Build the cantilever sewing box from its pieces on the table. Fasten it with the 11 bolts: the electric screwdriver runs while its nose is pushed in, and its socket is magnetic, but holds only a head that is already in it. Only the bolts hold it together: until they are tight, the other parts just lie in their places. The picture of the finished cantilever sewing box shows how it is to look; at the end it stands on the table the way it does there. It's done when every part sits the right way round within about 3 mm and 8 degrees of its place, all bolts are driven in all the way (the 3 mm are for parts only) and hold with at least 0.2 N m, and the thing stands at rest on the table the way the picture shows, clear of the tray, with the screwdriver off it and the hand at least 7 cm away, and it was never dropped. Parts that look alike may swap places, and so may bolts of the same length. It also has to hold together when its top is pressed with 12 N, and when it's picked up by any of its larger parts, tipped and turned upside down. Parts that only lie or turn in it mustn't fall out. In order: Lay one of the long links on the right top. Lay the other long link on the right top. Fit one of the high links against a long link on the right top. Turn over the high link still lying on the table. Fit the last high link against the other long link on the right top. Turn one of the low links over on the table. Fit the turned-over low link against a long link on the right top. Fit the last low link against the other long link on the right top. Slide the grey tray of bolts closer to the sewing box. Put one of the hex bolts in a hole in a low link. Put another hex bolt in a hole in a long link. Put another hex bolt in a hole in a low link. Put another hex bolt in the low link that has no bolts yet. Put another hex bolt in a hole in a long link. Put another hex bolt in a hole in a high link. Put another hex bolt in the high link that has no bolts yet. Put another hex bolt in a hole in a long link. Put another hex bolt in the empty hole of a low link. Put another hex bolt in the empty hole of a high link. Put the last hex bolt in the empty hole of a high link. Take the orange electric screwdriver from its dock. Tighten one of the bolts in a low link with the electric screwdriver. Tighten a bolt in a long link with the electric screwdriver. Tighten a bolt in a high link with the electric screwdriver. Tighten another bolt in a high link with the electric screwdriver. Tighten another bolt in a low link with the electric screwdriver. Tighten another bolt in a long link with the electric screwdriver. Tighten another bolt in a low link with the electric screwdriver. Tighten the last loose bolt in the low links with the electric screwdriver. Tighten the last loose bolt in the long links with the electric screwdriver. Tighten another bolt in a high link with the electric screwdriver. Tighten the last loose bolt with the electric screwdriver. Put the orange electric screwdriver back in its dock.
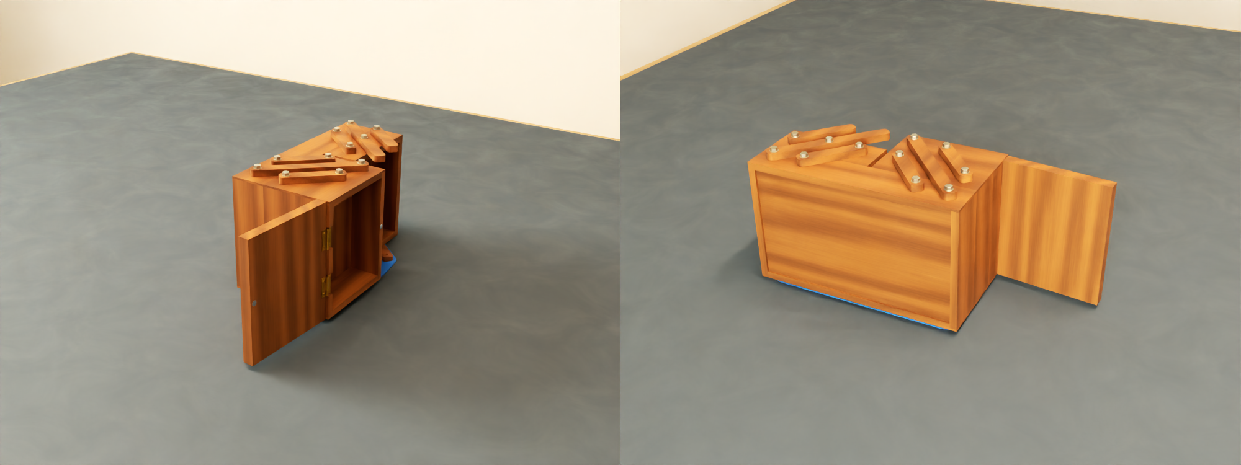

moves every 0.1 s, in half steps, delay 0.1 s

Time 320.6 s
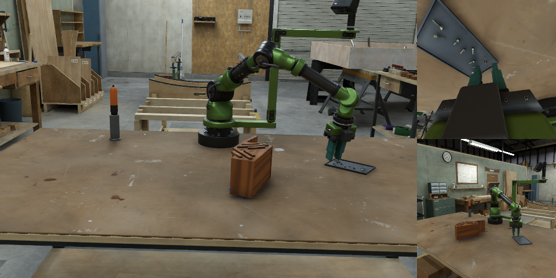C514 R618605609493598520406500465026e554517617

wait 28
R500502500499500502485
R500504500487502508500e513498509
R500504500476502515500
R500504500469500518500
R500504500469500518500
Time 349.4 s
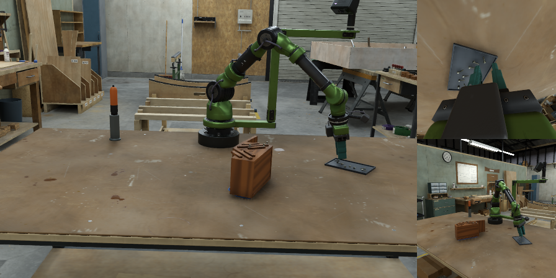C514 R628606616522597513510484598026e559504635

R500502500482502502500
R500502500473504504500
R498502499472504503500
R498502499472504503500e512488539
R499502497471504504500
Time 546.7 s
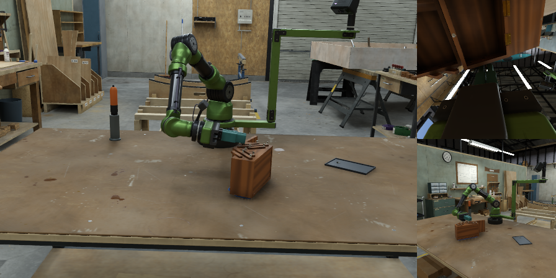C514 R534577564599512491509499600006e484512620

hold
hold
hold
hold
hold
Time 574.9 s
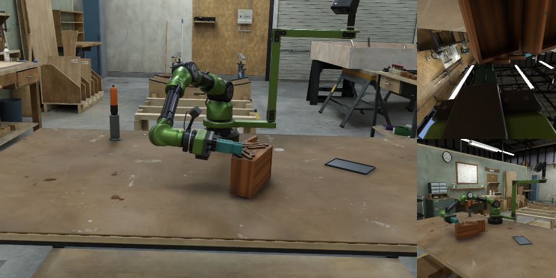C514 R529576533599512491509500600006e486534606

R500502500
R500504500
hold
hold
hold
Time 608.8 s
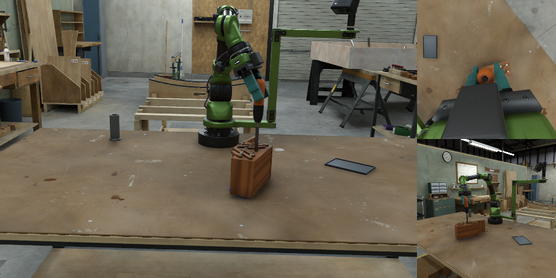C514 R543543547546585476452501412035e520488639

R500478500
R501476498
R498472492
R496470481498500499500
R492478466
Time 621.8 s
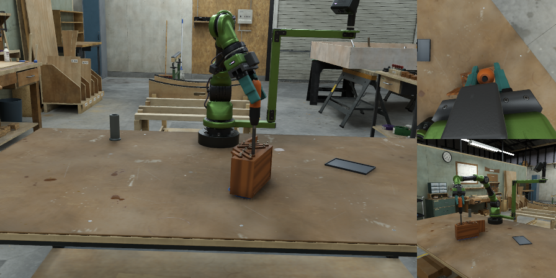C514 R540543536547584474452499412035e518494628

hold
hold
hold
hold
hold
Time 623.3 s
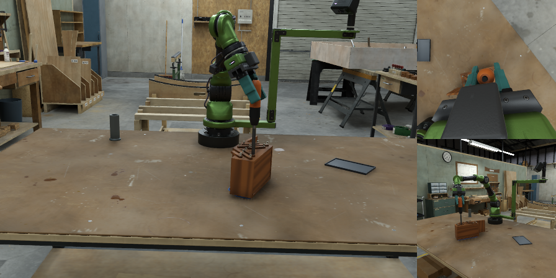C514 R540543536547584474452499412035e518494628

hold
hold
hold
hold
hold
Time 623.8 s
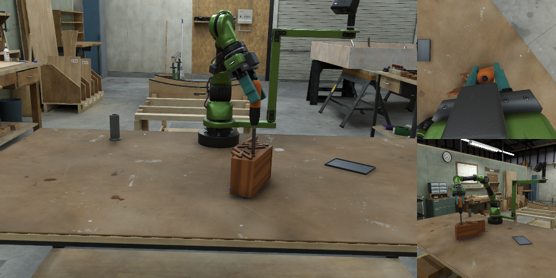C514 R540543536547584474452499412035e518494628

hold
hold
hold
hold
hold
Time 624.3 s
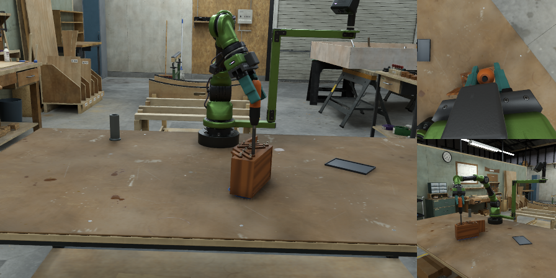C514 R540543536547584474452499412035e518494628

hold
hold
R500506500
R501498498
R501494498
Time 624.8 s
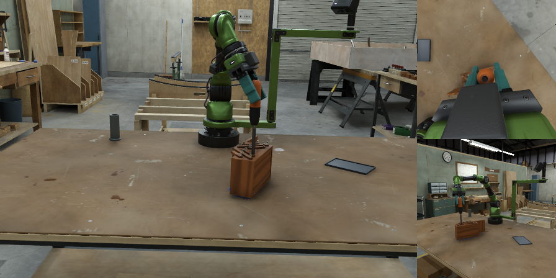C514 R540542536547584474452499412035e518494628

R501492498
R500488500
R500480500
R500470500
R498472496
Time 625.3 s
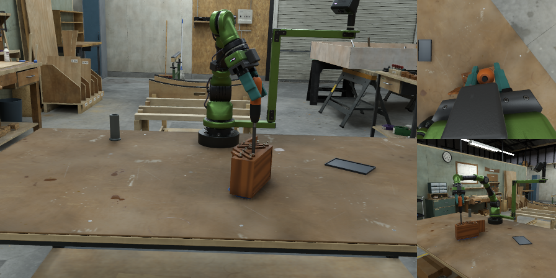C514 R540540535547585474452500412035e518495627

R496476488
R495484475
R495492468
R496498471
R497500479
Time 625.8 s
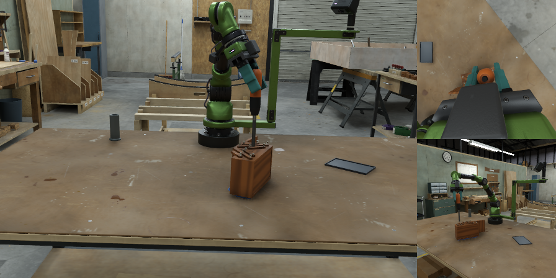C514 R539535530547585475452500412035e517501620

R498504492
hold
R500500500
hold
hold
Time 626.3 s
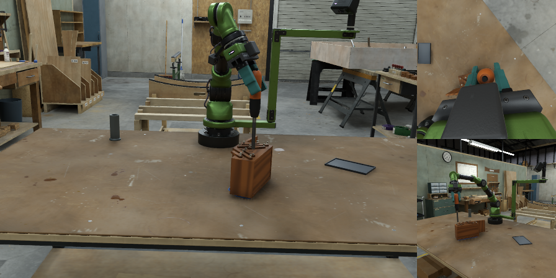C514 R538536528547585474452500412035e517502619

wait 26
R496502502
R489508505
R487512505
R492512504
R497510501
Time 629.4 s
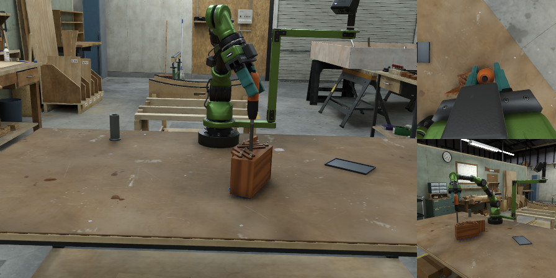C514 R537537529547585474452500412035e516501620

R500508500
R500506500
R500502500
R500502500
hold
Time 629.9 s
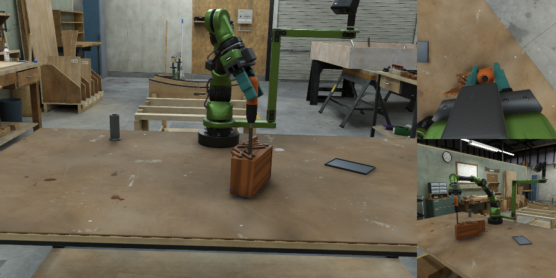C514 R537540529547585474452500412035e516500620

R502500501
R502500501
R502500501
R502500501
R502502501
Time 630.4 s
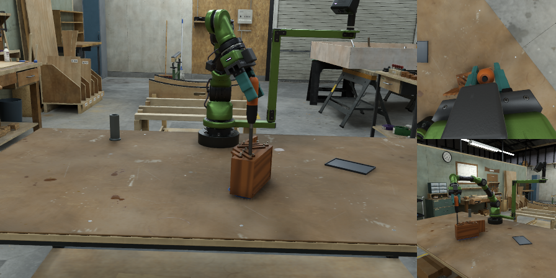C514 R537540529547585474452500412035e516500621

hold
hold
hold
hold
hold
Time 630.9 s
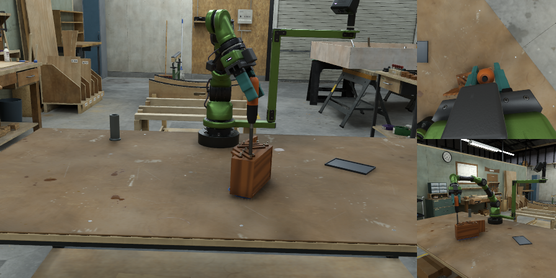C514 R537540529547585474452500412035e516500621

hold
hold
hold
R498502499
R498500499
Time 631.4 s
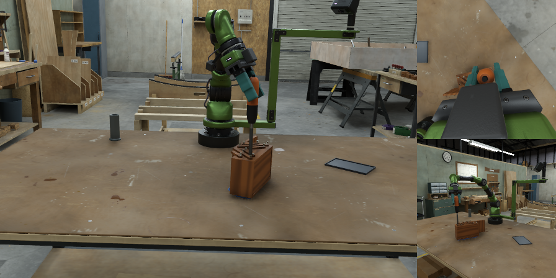C514 R537540529547585474452500412035e516500621

R499500497
hold
R503500499
hold
R503500502
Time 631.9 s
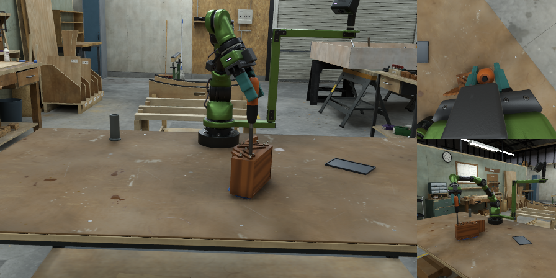C514 R537540529547585475452500412035e516500620

hold
R501498503
R498498503
hold
R497498501
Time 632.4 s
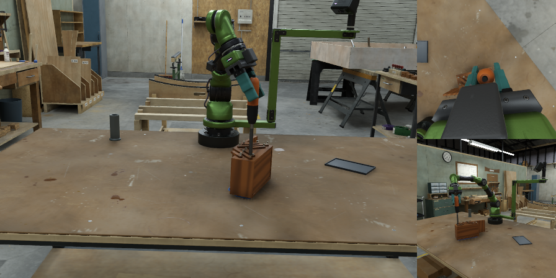C514 R537540529547585474452499412035e516500621

R498500499
R501502498
hold
R500502500
R499504502
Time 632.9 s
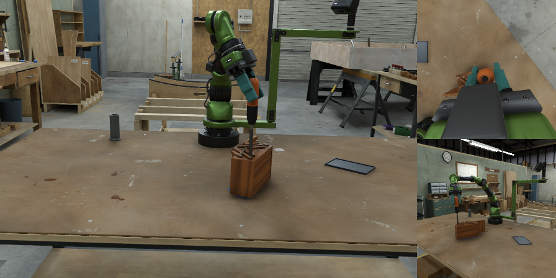C514 R537541529547585474452500412035e516500621

R499506502
hold
R500508500
R500510500
R500512500
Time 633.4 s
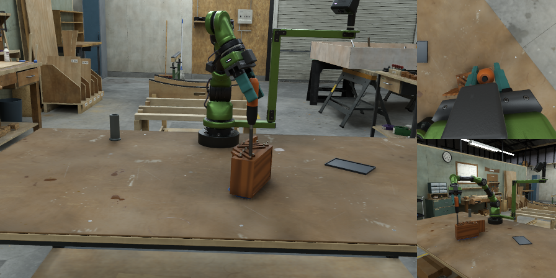C514 R537541529547584474452499412035e516500621

hold
R500512500
hold
hold
hold
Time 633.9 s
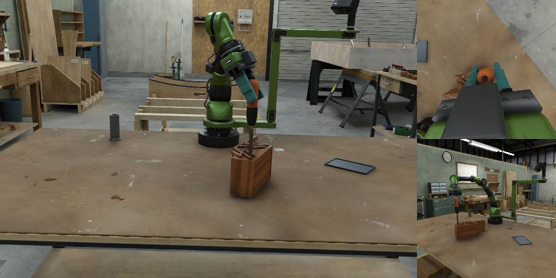C514 R537541529547584474452499412035e516499621

hold
hold
hold
hold
hold
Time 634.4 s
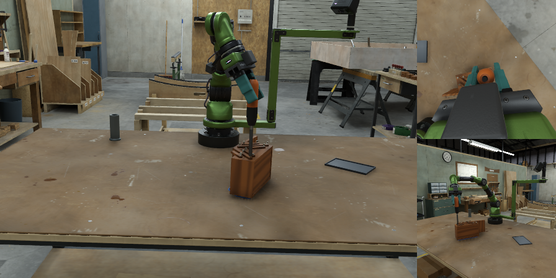C514 R537541529547584474452499412035e516499621

hold
hold
hold
hold
hold
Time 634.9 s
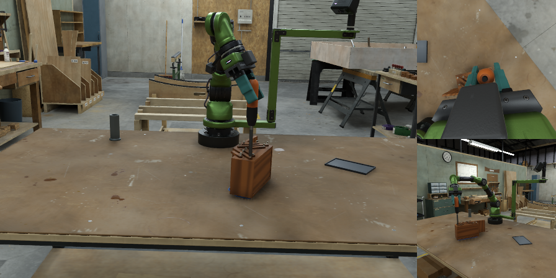C514 R537541529547584474452499412035e516500621

hold
hold
hold
hold
hold
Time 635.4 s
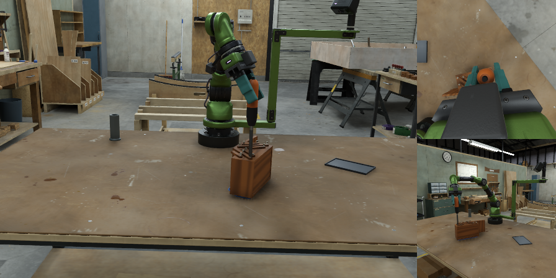C514 R537542529547584474452499412035e516500621

R500510500
R500512500
hold
R500512500
hold
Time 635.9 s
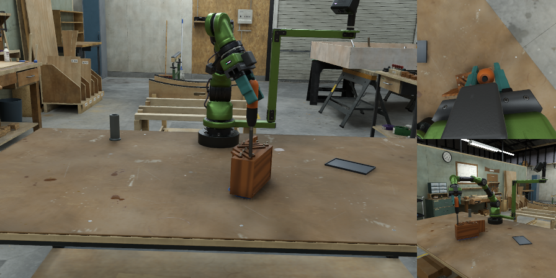C514 R537542529547584474452499412035e516499621

R498512499
R498512499
R500514500
R500514500
hold
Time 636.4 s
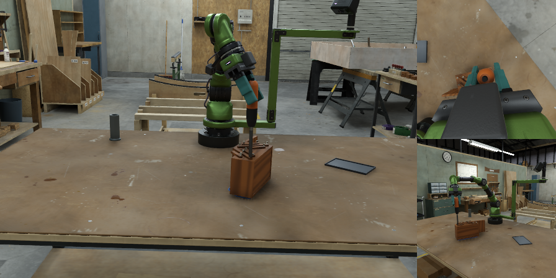C514 R537542529547584474452499412035e516499621

R498514499
hold
hold
hold
hold
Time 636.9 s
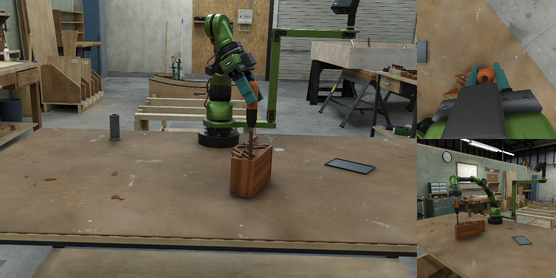C514 R537543529547584474452500412035e516499621

hold
hold
hold
hold
hold
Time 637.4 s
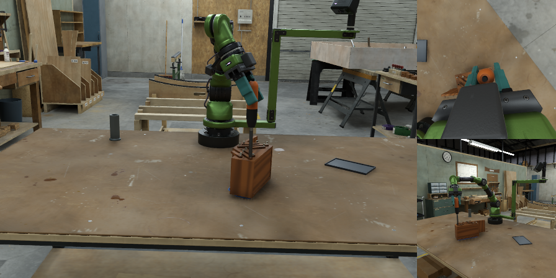C514 R537543529547584474453500412035e516500621

hold
hold
hold
hold
hold
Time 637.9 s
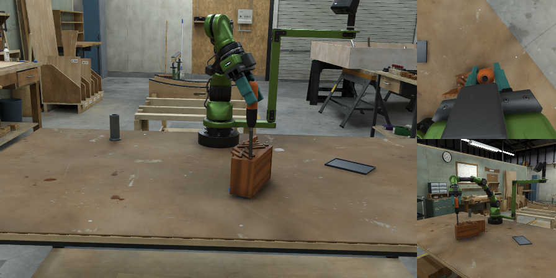C514 R537543529547584474452500412035e516499621

hold
hold
hold
hold
hold
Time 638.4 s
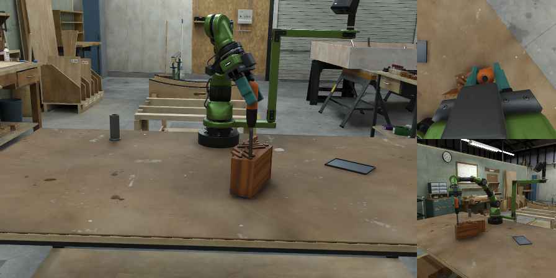C514 R537543529547584474452500412035e516499621

hold
hold
R500508500
R503498499
R503492499
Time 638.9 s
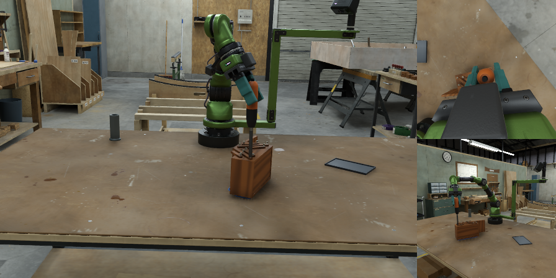C514 R537542529547584474452500412035e516500621

R501494498
R500488500
R500480500
R496470502
R489468505
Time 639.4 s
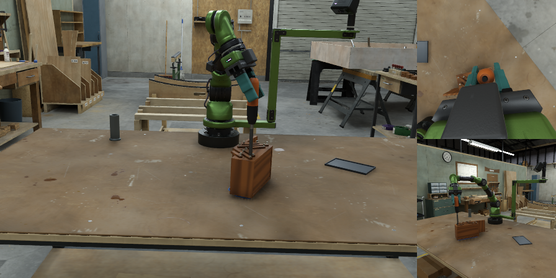C514 R537540529547585474452500412035e516500621

R480472508
R472484513
R476498510
R488504507
hold
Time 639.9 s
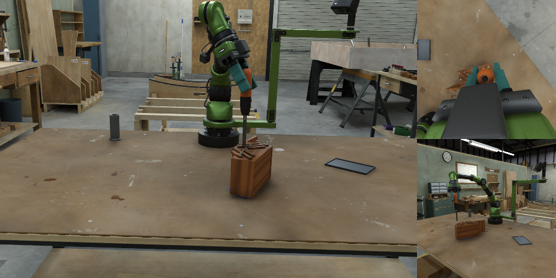C514 R532535531547585474452500412035e514499622

R500500500
hold
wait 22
R496504502
R491510506
R491512506
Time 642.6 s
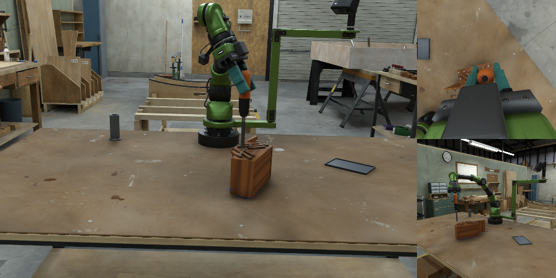C514 R531536532547585474452500412035e514499622

R495512504
R499510502
R500508500
R500504500
R500504500
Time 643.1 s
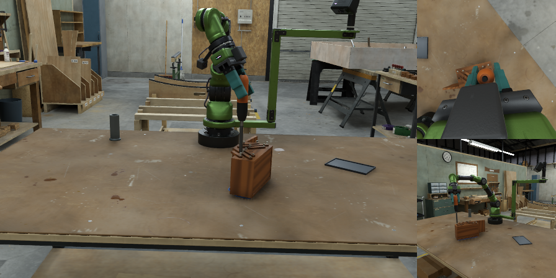C514 R530539532547585474452500412035e514498624

hold
hold
R498500499
hold
R497500501
hold
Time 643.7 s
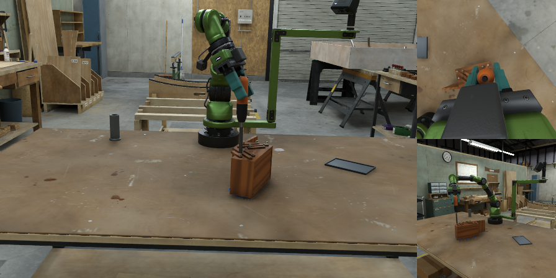C514 R530540532547585474452500412035e514498624

hold
R500502500
hold
hold
hold
hold
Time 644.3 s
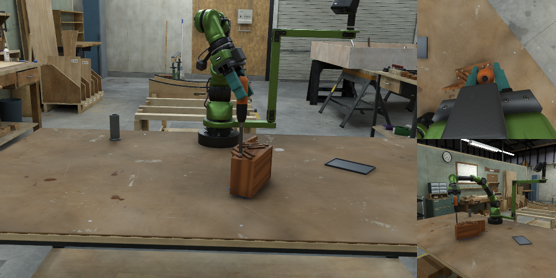C514 R530540532547584474452500412035e513498624

hold
hold
hold
R502500501
hold
R501500503
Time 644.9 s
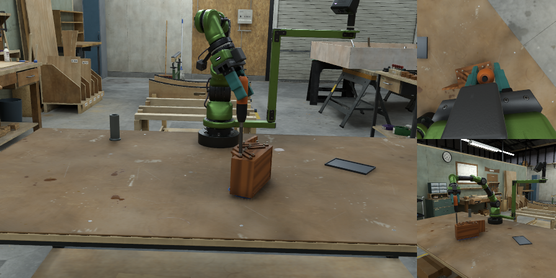C514 R530540532547584474452500412035e514497624

R498500503
R497500501
R497500498
R498500496
hold
